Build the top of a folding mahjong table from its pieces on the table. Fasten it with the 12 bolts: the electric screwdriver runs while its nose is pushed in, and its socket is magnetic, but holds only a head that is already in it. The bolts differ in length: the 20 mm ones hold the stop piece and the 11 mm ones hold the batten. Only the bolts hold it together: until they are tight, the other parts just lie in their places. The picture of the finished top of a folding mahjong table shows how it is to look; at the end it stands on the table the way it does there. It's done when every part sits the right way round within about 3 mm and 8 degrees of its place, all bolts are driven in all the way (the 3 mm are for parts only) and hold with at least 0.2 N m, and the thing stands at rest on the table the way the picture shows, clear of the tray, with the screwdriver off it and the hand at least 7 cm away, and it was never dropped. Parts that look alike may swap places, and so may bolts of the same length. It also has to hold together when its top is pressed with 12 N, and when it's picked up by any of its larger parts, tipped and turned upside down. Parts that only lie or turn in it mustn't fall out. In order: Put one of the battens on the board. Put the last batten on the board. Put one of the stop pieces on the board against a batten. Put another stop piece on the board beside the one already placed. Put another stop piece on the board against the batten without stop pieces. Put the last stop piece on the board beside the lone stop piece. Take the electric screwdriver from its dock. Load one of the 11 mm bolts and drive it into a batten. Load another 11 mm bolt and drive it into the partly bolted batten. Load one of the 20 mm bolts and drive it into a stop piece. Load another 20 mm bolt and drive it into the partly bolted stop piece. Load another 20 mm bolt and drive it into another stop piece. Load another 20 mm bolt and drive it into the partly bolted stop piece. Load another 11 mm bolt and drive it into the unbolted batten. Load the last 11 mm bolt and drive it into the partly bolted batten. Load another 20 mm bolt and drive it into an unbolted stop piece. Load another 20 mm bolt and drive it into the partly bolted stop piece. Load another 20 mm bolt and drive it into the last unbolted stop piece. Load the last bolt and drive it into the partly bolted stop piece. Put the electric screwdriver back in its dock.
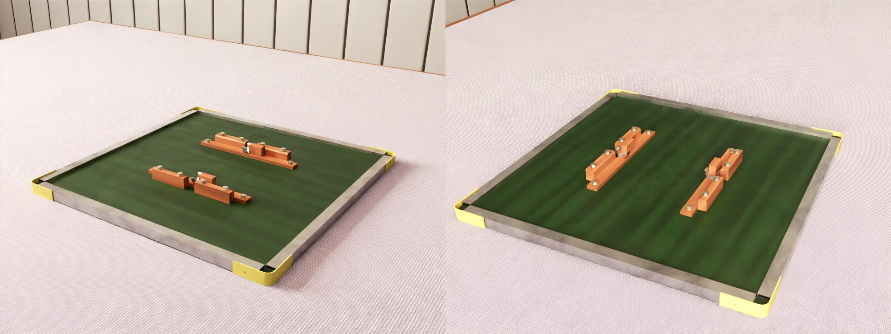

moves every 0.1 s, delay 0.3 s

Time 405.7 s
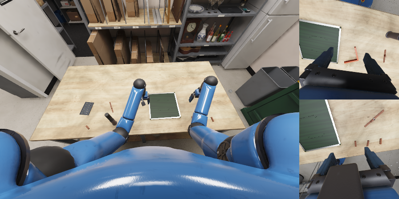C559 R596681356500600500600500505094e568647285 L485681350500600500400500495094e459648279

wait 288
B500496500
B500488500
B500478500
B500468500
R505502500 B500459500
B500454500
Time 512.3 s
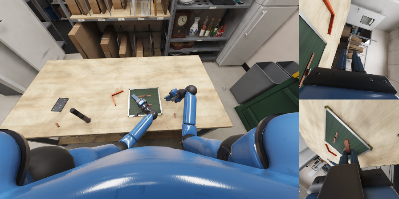C559 R532680362441578521555558440013e557653270 L468676365434502575496400500020e459653261

R456481518478507515500 L537498498492512529500
R460482516477506513500 L536499498493511529500
R465484514478505510500 L536499498495510529500
R473488510483504507500 L533498499497509527500
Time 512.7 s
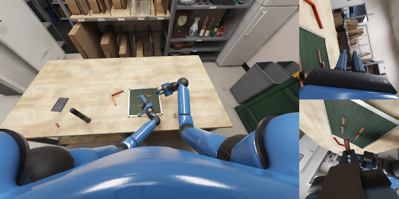C559 R512673370426567508533547418013e555649284 L485676363453489588540409510020e460653259

R483492506489503504500 L527498503498507523500
R492495502494502502500 L519497507498505516500
R498498501 L510497510499503510500
L503497510500502505500
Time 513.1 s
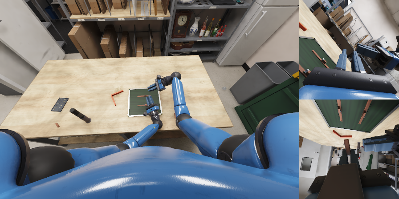C559 R498667375418556495522525406013e551642297 L500675363473480594576435508020e462653259

L500497508
L499498504
hold
hold
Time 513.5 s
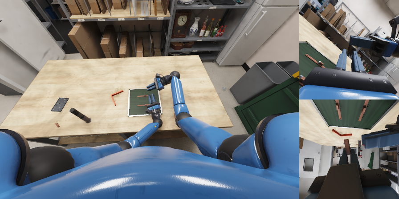C559 R497666375417555494521522405013e551641299 L504674367480478595584446505020e464652261

hold
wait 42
L499498506
L497496516500499498500
L497495519
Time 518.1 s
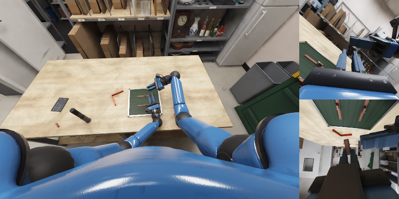C559 R497666375417555495521522405013e551641299 L504674368480478595584446505020e464652262

L498496514
L498497509
L498498508
L498498506
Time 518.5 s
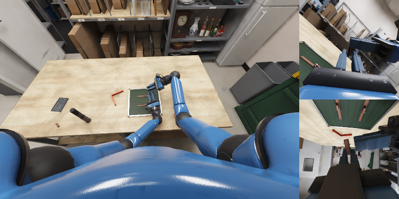C559 R497666375417555495521522405013e551641299 L503673373478478595583445506020e466651265

L499499503
hold
hold
L500500499500500500480
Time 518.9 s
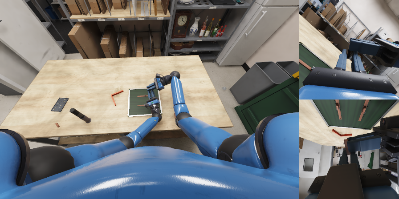C559 R497666375417555495521522405013e551641299 L502672377478478595583445506020e467650267

hold
hold
hold
hold
hold
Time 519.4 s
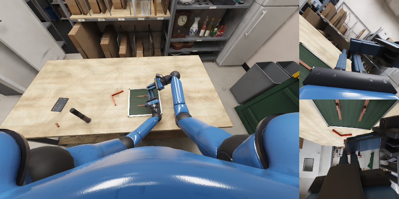C559 R497666375417555495521522405013e551641299 L502672377479478595583445506020e467650267

hold
L500499500
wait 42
L500500500500500500514
L500500500500500500506
hold
hold
hold
hold
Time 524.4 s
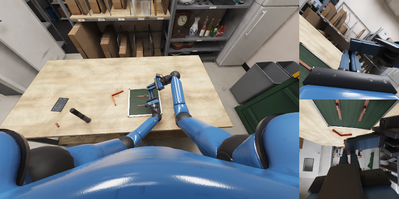C559 R497666375417555495521522405013e551641299 L502672377478478595583445506009e467650267

L500499500
L500499501
L499499502
hold
hold
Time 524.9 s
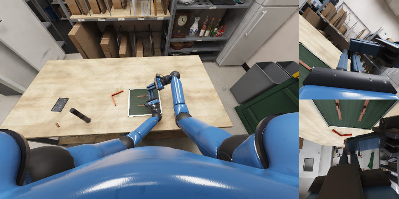C559 R497666375417555494521522405013e551641299 L502672377479478595583445506015e467650267

hold
hold
hold
L500500500500500500485
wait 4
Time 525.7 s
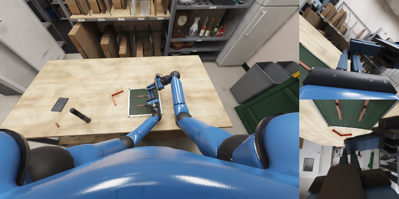C559 R497666375417555495521522405013e551641299 L502671378479478595583445506015e467650268

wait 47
R500500500500500500515
R500500500500500500509
hold
hold
R500499499 L500500499
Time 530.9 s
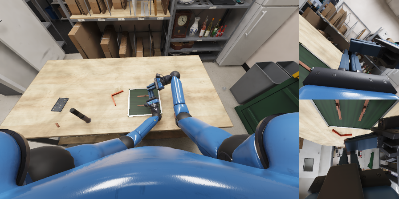C559 R497666375417555494521522405013e551641299 L502671378478478595583445506009e467650268

R502498500
R505497500
R511495500
R518495501500500500505
R526502500 L500501499499499498500
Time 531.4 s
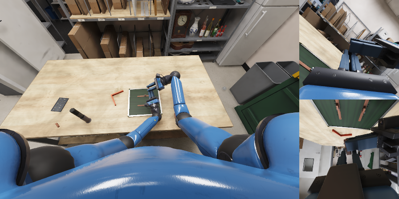C559 R497666375417555494521522405022e551641299 L502671378479478595583445506009e467650268

R533510500 L499503498497497496500
R539519499500500500497 L498507497494494492500
R542525499 L496511495491491488500
R543529498501500500500 L495515493487489485500
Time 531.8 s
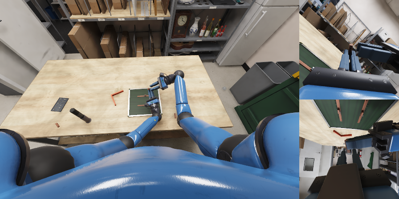C559 R505665376417556495521522405027e554641299 L502672378478479595582444507009e467650268

R543529498 L495517491484488482500
R540527497 L496519490482487480500
R535523498 L496520490481487480500
R525516499 L497520489480488480500
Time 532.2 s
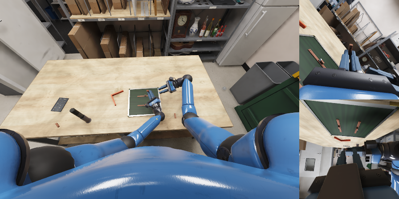C559 R523676375417555495521523405024e561641298 L500677375464497593570433525009e469650267

R515510499499500499500 L497520488478489479500
R507504500 L498519488477491478500
R502501500 L499519488477493478500
L501519487476494479500
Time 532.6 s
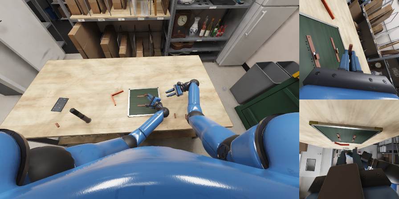C559 R538685374416555495521523405024e567639301 L498684371452530582544427553009e471649269

L502518486475495479500
L502517486474497479500
L502517486473498480500
L503516487475499481500
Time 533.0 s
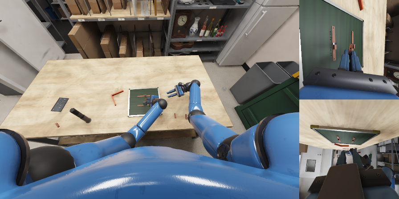C559 R541687374417555495521522405024e569638301 L498694365462575554510445583009e469648272

L503515488478500483500
L502513491483500488500
L501511494489500492500
L501508497495500496500
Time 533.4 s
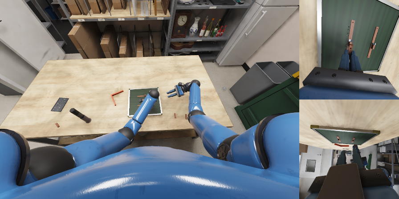C559 R541687374417555495521522405024e568638301 L498702359487597518495481598009e466646279

L500505499
L500502499500500500500
hold
hold
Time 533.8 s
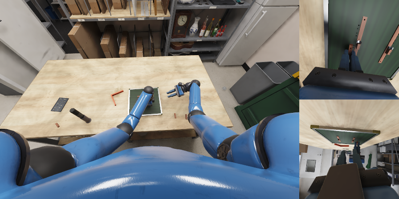C559 R541687374417556495521522405024e568638301 L499707357500600500494500600009e465644284

hold
L500500500
hold
hold
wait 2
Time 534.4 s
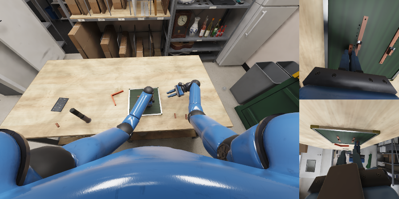C559 R541687374417555495521522405024e568638301 L499707357500600500494500600009e465644284

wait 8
L500501501
L500503504
L500503506
L500504506500499500500
L500504505
L499504503
L500504501
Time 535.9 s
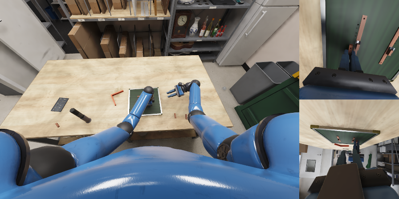C559 R541687374417555495521522405024e568638301 L499709358500600500494500600009e465643286

L500503500
L501502500
L501501501
hold
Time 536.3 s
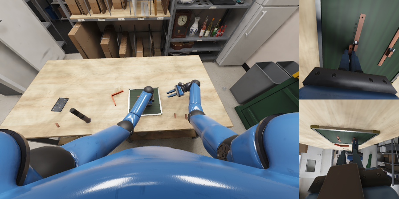C559 R541687374417555495521522405024e568638301 L499711359500600500493500600009e466642287

L500500501
L499501501
L499501500
L499501500
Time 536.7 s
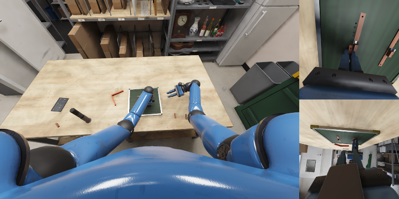C559 R541687374417556495521522405024e568638301 L499711360500600500493500600009e466642288

hold
L500501500
hold
hold
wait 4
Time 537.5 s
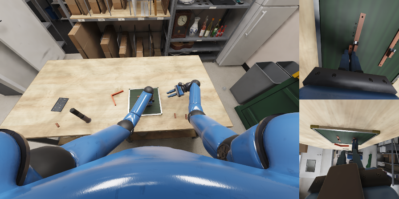C559 R541687374417555495521522405024e568638301 L499711360500600500493500600009e466642288

hold
hold
hold
L500501500500500500515
L500501500500500500506
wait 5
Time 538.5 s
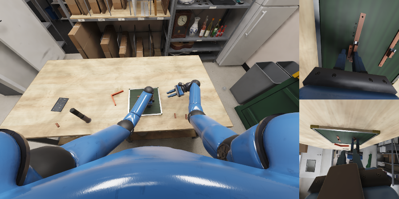C559 R541687374417555495521522405024e568638301 L499712360500600500493500600024e466642288

L500498499
L500495500
L500491504
L500486510
L501484517501500499500
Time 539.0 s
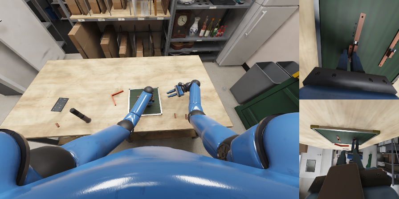C559 R541687374417555495521522405024e568638301 L499712360500600500493500600015e466642288

L501485522
L501489521500500500500
L501494516
L500497509
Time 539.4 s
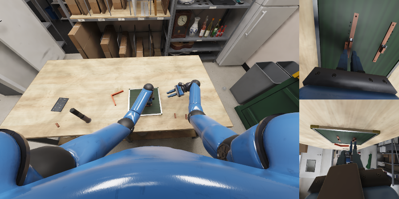C559 R541687374417555495521522405024e568638301 L499706364501600500493500600015e467640291

L500498503
hold
hold
L500500499499500500500
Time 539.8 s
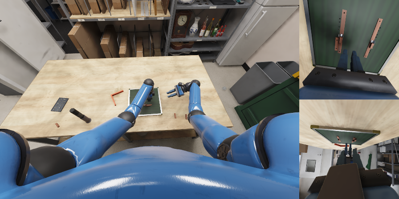C559 R541687374417555495521522405024e568638301 L500703371501600500493500600015e469634298

hold
hold
hold
hold
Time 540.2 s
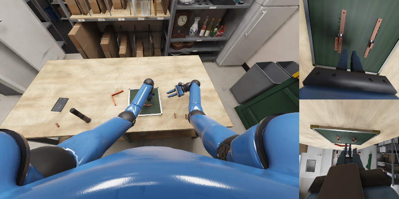C559 R541687374417555495521522405024e568638301 L500703371501600500493500600015e469634298

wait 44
R500500499501499500500
R502501497504498497500
R504504494509496493500
R508508488515493488500
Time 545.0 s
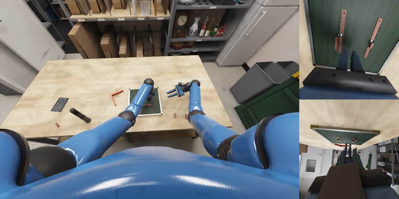C559 R541687374417555495521522405024e568638301 L500703371501600499493501600015e469634298

R511512483519490484500
R514514479521486481500
R516515476520484478500
R517515475517483477500
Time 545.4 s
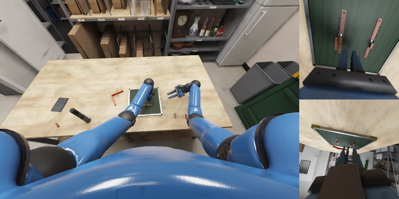C559 R542688372422562497527530409024e566642295 L500703371501600499493501600015e469634298

R517515475514481478500
R517515475510480479500
R517514474507480479500
R518514474505479479500
